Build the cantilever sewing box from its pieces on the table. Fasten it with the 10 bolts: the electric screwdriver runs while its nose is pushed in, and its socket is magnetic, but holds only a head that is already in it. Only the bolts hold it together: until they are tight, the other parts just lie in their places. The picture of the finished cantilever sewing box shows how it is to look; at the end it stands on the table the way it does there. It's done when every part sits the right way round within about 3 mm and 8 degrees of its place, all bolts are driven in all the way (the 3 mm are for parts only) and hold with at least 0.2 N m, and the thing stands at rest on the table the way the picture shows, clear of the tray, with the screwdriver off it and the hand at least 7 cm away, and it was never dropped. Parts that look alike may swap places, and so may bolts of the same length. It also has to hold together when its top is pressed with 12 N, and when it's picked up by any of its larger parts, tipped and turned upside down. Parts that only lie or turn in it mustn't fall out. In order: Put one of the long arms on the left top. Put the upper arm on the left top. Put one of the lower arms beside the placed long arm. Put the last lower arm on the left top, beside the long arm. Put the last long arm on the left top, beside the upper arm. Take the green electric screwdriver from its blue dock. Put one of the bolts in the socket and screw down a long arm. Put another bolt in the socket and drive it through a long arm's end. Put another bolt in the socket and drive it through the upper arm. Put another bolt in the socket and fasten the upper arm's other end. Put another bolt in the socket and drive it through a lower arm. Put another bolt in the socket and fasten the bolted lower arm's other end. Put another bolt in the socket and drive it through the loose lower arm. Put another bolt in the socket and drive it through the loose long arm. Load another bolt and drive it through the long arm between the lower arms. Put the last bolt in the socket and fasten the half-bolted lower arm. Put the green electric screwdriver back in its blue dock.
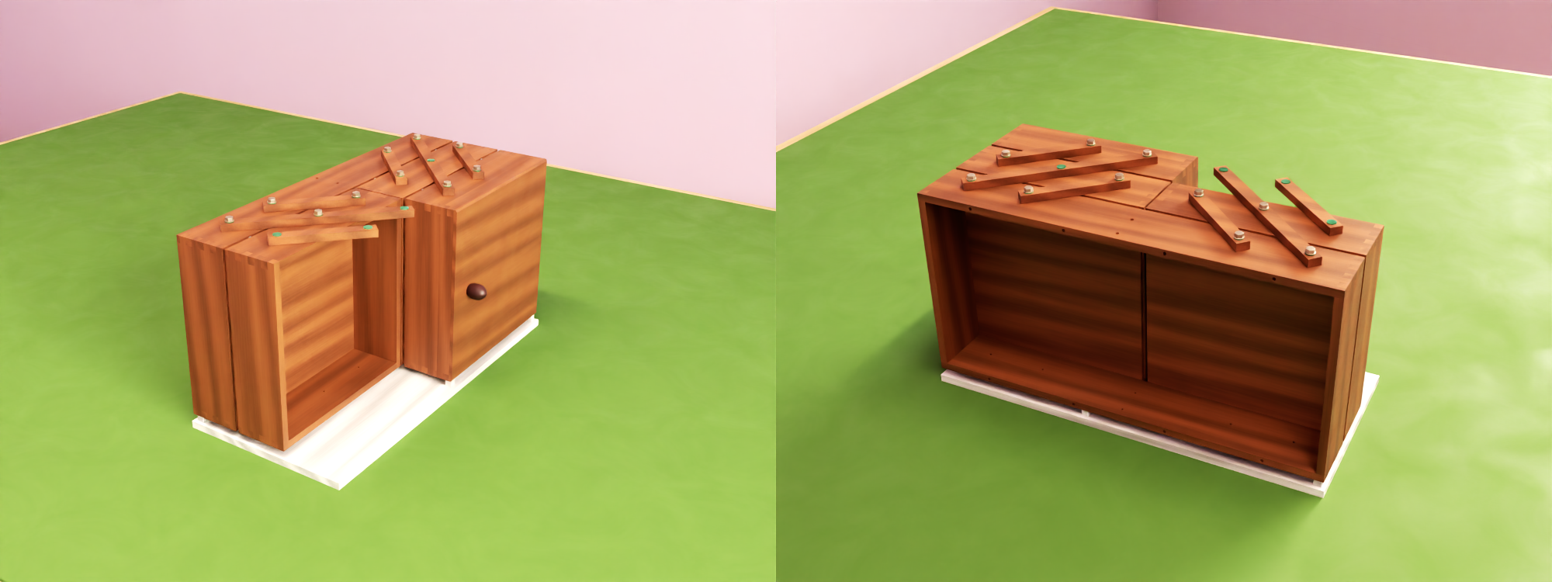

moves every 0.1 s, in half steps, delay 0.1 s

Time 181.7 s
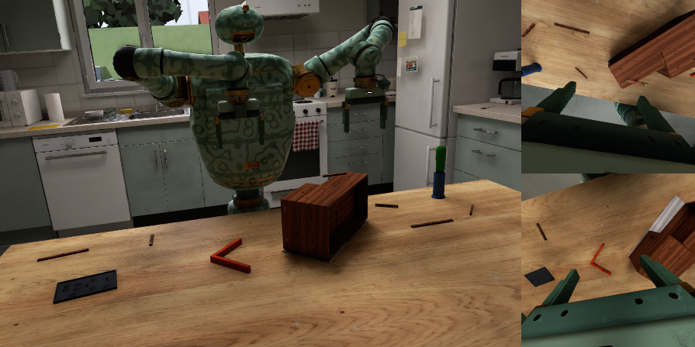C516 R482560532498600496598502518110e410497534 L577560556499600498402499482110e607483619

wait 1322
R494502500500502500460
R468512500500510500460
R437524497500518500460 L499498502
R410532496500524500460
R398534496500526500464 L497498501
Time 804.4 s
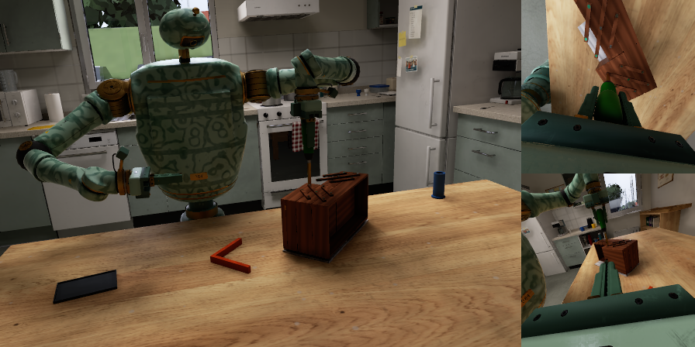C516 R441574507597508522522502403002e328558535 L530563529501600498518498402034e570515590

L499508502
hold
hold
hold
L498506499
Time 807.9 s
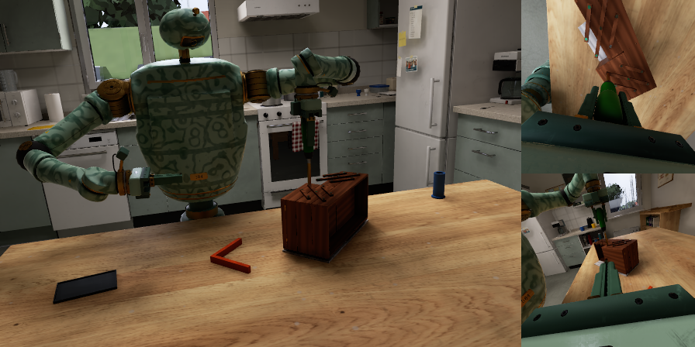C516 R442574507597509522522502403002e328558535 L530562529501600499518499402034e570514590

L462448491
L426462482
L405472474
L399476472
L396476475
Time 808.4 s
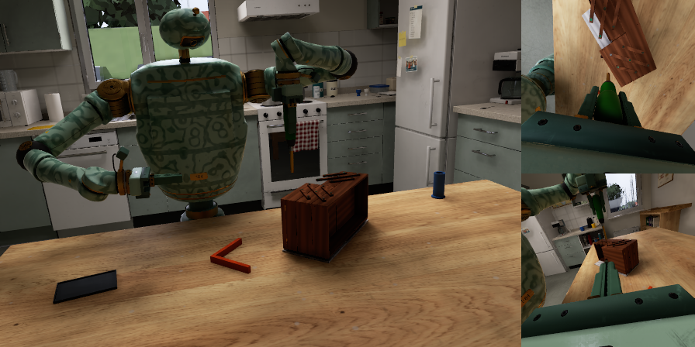C516 R442574507597509522522502403002e328558535 L515551525501600499518499402034e565509579

L398476477
L396476475
L395476474
L396476473
L396478473
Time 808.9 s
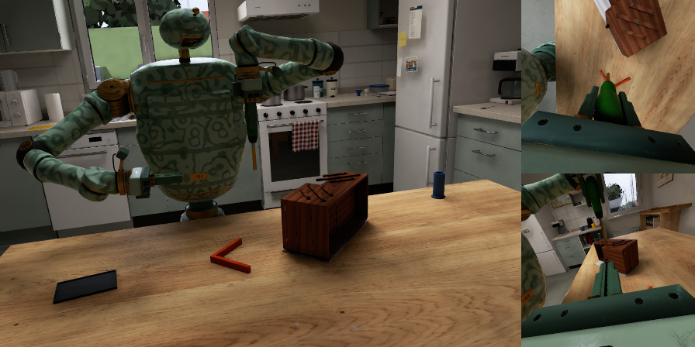C516 R442574507597509522522502403002e328558535 L488545519501600499518499402034e550503559

L397480474
L396480475
L396478473
L397476471
L401480472
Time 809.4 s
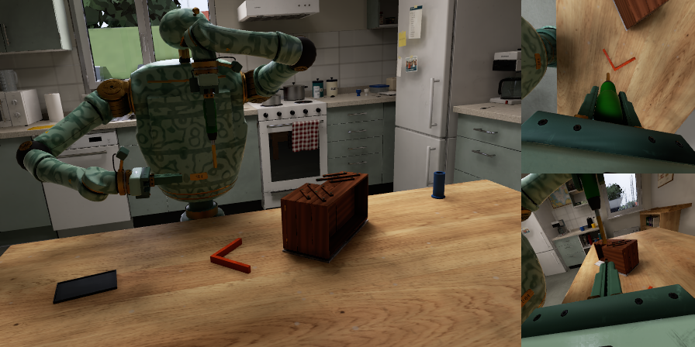C516 R442574507597509522522502403002e328558535 L461540511501600499518499402034e528498544

L405486474
L420494480
L442498487
L469498492
L490498497
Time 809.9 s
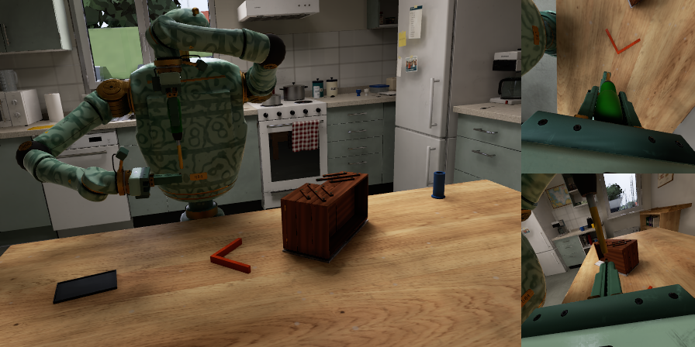C516 R441574507597509522522502403002e328558535 L441538506501600499518499402034e506495538

hold
hold
hold
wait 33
L500504503
L501512506
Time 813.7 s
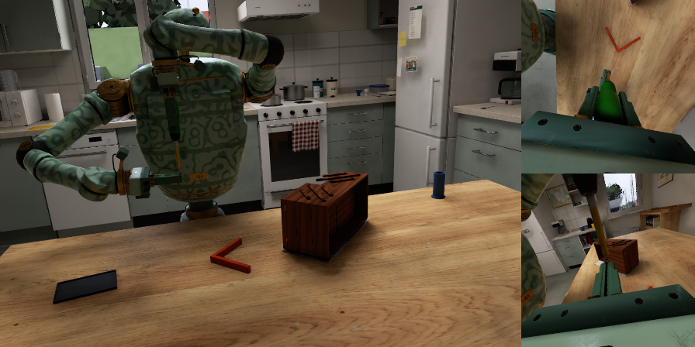C516 R442574507597509522522502403002e328558535 L440538506501600499518499402034e505495538

L501516506
L502514504
L500510503
L500506500
L499508502
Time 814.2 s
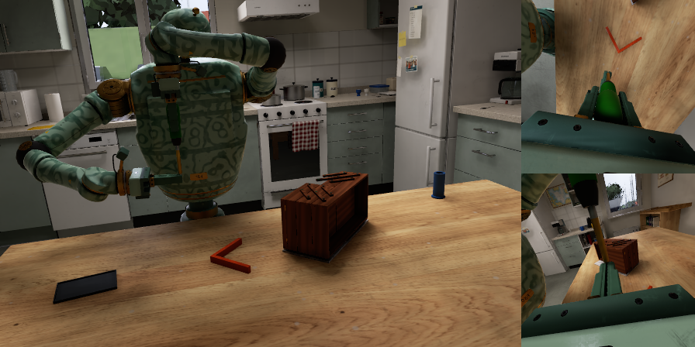C516 R442575507597509522522502403002e328558535 L441542506501600499518499402034e506497537

L500510503
L500510503
hold
L499502502
L499496502
